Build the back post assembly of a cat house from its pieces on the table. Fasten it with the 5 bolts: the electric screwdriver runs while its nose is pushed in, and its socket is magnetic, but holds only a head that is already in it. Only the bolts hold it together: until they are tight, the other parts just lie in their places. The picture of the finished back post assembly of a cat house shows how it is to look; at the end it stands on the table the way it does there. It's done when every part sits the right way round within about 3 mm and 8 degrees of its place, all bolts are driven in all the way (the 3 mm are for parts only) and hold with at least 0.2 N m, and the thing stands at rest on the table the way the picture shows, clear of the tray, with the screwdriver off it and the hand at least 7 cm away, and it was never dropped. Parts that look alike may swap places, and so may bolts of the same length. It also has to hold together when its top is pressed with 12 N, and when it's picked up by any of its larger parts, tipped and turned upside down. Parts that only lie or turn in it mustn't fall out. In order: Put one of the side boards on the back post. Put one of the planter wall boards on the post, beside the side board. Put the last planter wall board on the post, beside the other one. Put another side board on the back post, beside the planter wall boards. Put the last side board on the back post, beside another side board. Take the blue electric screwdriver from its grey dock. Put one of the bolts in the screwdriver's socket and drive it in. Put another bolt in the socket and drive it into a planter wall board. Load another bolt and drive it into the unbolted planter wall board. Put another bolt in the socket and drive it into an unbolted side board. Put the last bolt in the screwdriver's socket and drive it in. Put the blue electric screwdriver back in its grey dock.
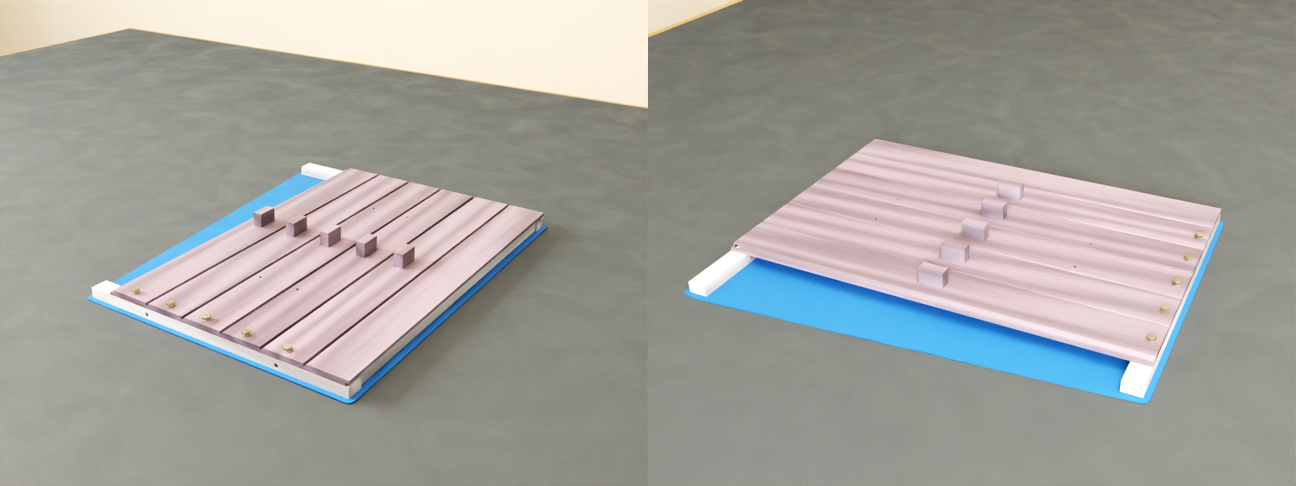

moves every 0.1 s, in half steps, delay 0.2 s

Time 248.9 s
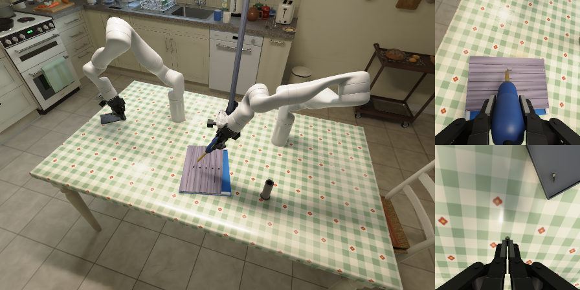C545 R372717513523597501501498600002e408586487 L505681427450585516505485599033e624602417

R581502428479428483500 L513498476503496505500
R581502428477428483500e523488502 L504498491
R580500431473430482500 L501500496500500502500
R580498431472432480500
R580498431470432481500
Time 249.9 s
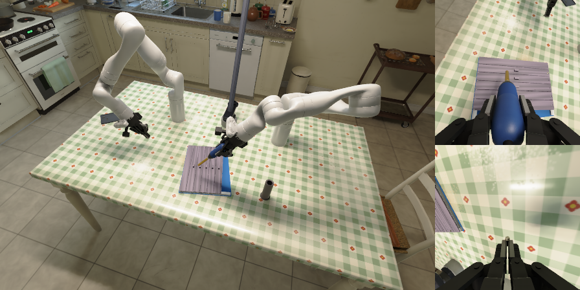C545 R415717475550587504414548520002e417582488 L508681421445582517504482598033e631607415

R584498430460438479500e495516481
R583498428458440480500
R583502428456440480500
R577504429454442481500
R575504430454446481500
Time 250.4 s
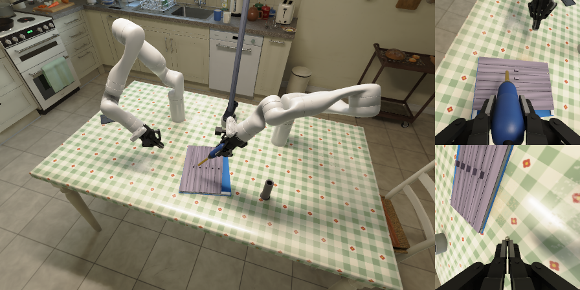C545 R438717456561579506432556453002e416586483 L508681421445582517504482598033e631607415

R576502432452448479500
R578500433450450480500e486534468
R575500436452452481500
R575500436454456482500
R567504446461466485500
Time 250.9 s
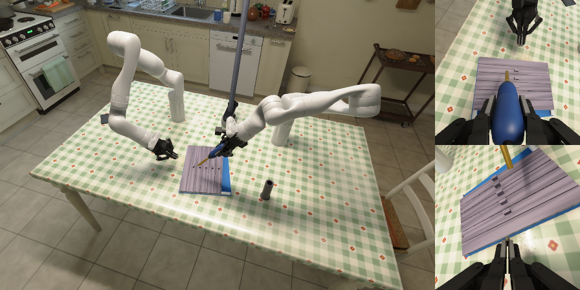C545 R459717439571570506475533409002e413594475 L508681421445582517504482598033e631607415

R560504460475478490500
R553504474486490495500
R551500483
R541500490
R527500493
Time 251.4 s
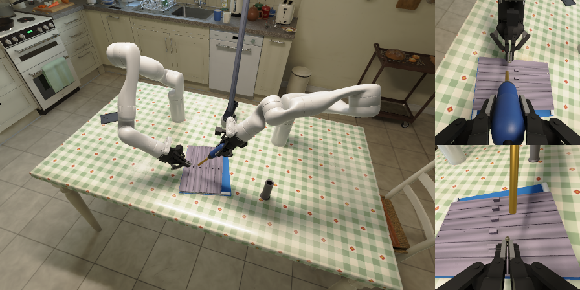C545 R475717430575566507496515401002e414600469 L508681421445582517504482598033e631607415

R515500494
R511500495
hold
hold
hold
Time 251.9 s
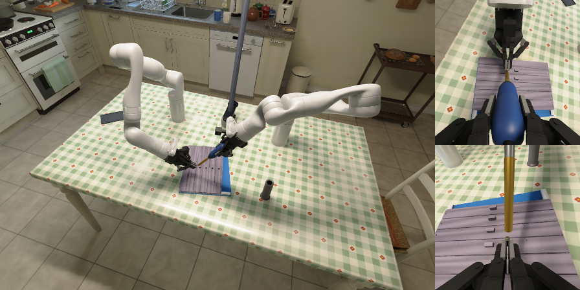C545 R480717428575566506495515401002e416600468 L508681421445582517504482598033e631607415

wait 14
R504498499
R508494500
R510494500498502500500
R508494498
R504496499
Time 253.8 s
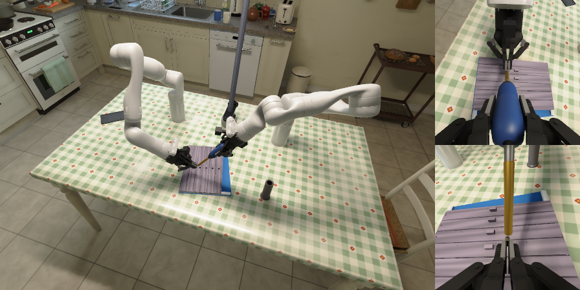C545 R481716428575566505494515401002e417599469 L508681421445582517504482598033e631607415

R501496498
hold
R500498498
R501496498502496500500
R501496498506492499500
R504498499508490498500
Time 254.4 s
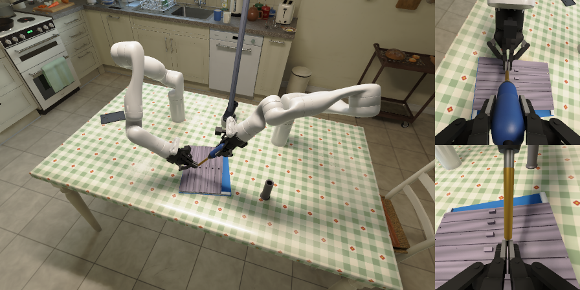C545 R482715428575566505494514401002e417599469 L508681421445582517504482598033e631607415

R502500500505492497500
R502500500505492497500
R502500500506492499500
R502500500504494499500
hold
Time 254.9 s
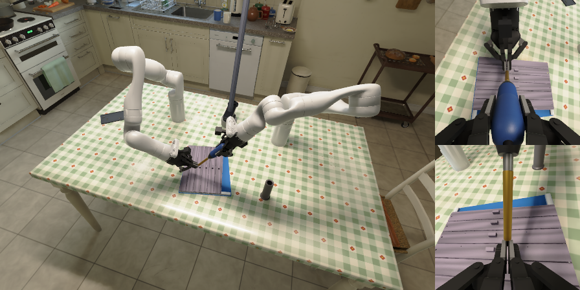C545 R482715427575564515502520402002e419603465 L508681421445582517504482598033e631607415

hold
hold
hold
hold
hold
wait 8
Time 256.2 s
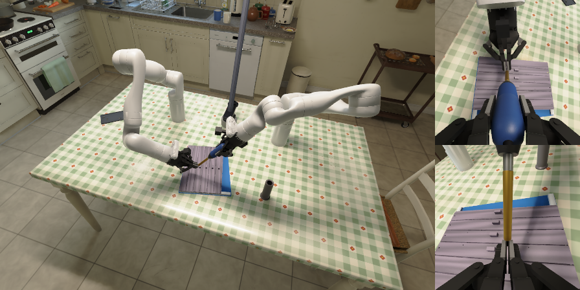C545 R482715427575564517504521402002e419604464 L508681421445582517504482598033e631607415

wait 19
R500500500500498500514
R500500500500498500505
hold
hold
hold
R491494498
R481486497502502500500
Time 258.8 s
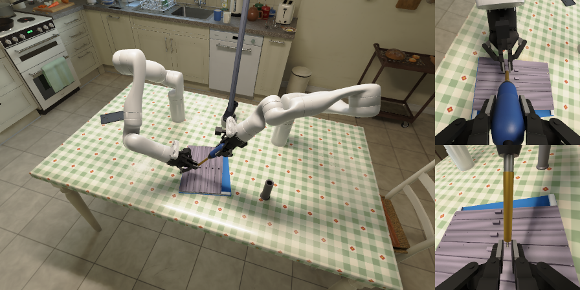C545 R482715427575564517505521402011e419604464 L508681421445582517504482598033e631607415

R458474498505506503500e496482516
R439466505512510505500 L500498502
R425470523526524512500 L496498509500500498500
R416486544540538521500 L493498520497502495500
R417496558548546525500 L484496543493506489500
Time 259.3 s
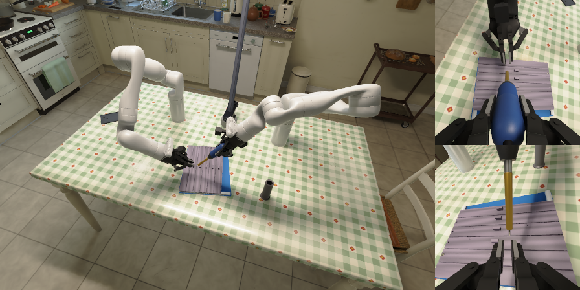C545 R473709428574565517498527404011e417599469 L508681422445582517504482598033e630607416

R420498559549550525500 L477494564489508482500
R422502559549554525500 L468494580486510479500
R424504560548554525500e519470526 L464494587485512475500
R424504558546554526500 L465494593485514475500
R422504559543556524500 L464492596485516475500e379458544
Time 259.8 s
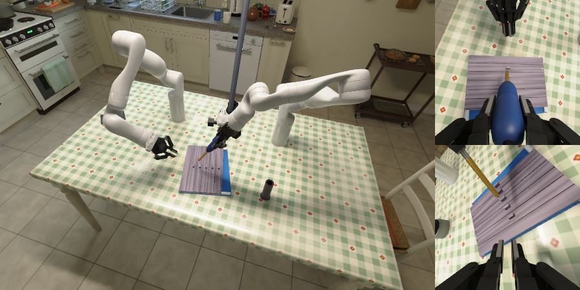C545 R451709442567573515451558435011e419589478 L503681436458590514508489599033e611592423

R420504559543556524500 L466496595487516474500
R422504561541558525500 L465496593487514474500
R422504561539558525500 L467494593489514474500
R420506561539560523500 L468494588490514476500e377504545
R420506561536562522500 L474496577492512477500
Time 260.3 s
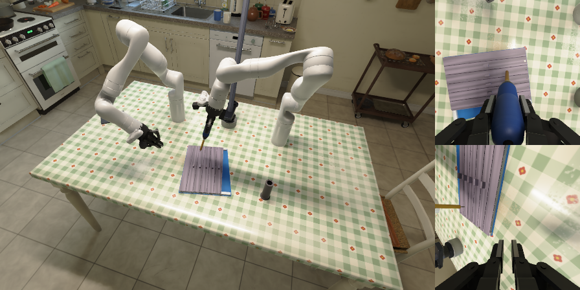C545 R430710458557581512419558494011e422584484 L494680461483598506520497598033e578585436

R420504559534562522500e507494504 L477498564494510483500
R418502560534562522500 L483510541495506489500
R420500559532564523500 L491526523499504494500
R419500557531566523500 L498528509
R419502557528566522500 L500520502
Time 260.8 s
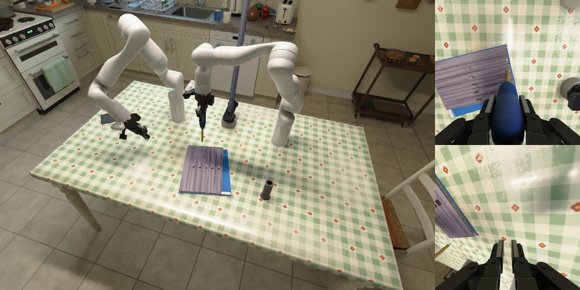C545 R408711474546588509425534557011e422582486 L488681477500600501528499596033e558588443

R420504559528566520500 L500510502
R420504561526568520500e488514486 L502510500
R422502561523568519500 L500506500
R420500559521568519500 L500506500
R419500557519570520500
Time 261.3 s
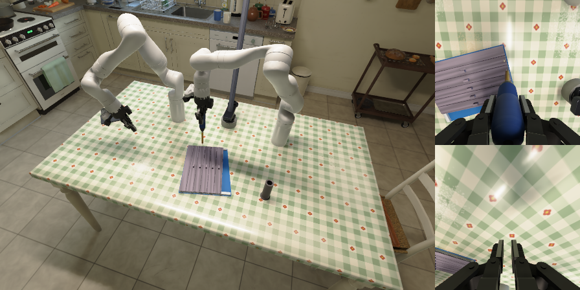C545 R387712491534594506471504595011e418584485 L488686478500600502528498596033e557589443

R421500557519570518500
R420502559517572518500e467526482 L500498500
R418502560515572519500
R418502560513572517500
R418502560510572516500
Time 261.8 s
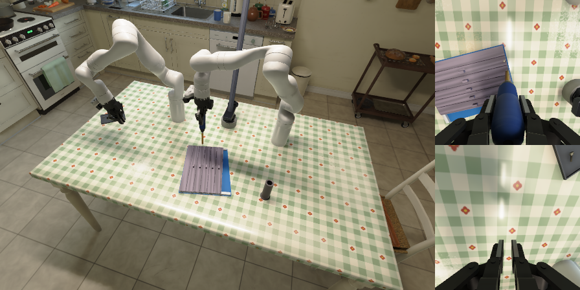C545 R366711507522598504536488593011e410590481 L488687478500600502528498596033e556590442

R418502562508572517500
R421502563506572517500e446534499
R423502562504572517500
R422504561502572516500
R429514553501566514500
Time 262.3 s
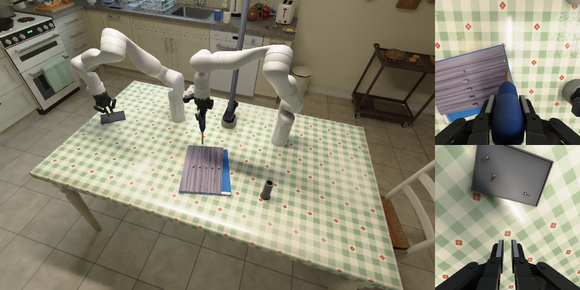C545 R346712523509600502586491550011e395598481 L488686478500600502528498596033e557589442

R441526544499556511500
R466540527500534506500e457538502
R485544514499514504500
R500540498 L500500500500500498500
R502524500
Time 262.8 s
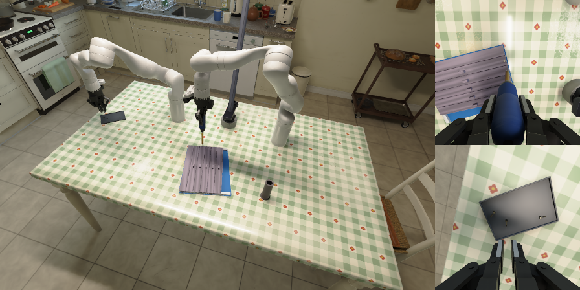C545 R332718534501600500600499504011e382608483 L488686478500600502528498596033e557589442

R503510497
hold
hold
R500500498
hold
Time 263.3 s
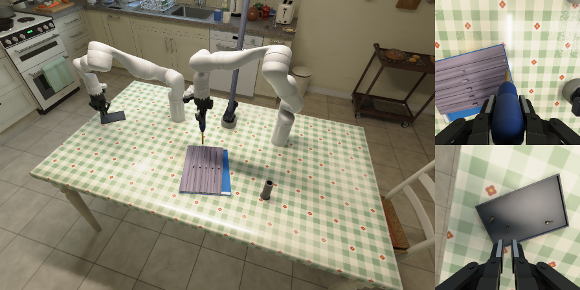C545 R332723534500600499600500504011e382609483 L488687478501600501528498596033e556590443

hold
hold
hold
hold
hold
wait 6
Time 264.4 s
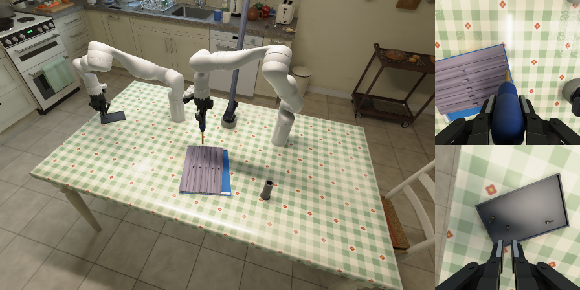C545 R332723534500600499600500504011e382609483 L488687478501600501528498596033e556590443

hold
hold
hold
hold
hold
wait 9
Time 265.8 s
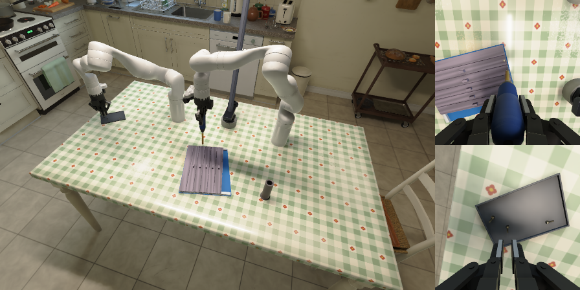C545 R332723534500600499600500504011e382609483 L488687478501600501528498596033e556590443

hold
hold
hold
hold
hold
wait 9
